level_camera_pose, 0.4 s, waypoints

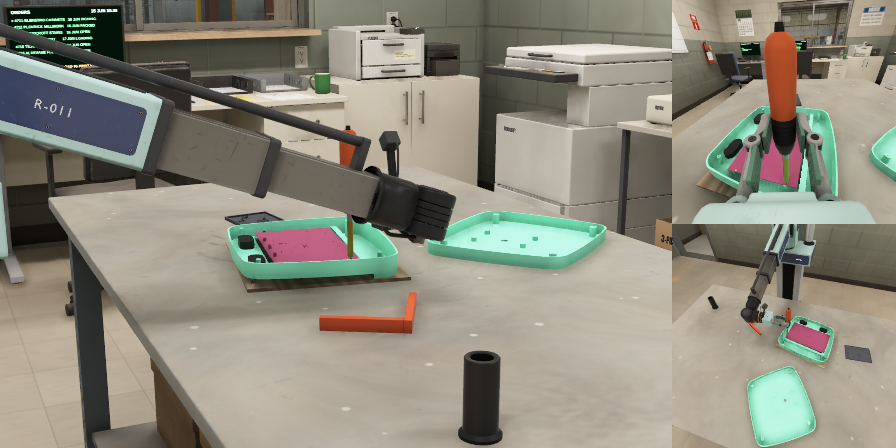R 20 316 1576, -48 1 88, 88 -1 48, 30. Base. Camera 473, 0 23 97, 100 1 0
R505579644452501588588499548030 B500500500

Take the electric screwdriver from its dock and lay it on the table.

R505579644452501588588500548000
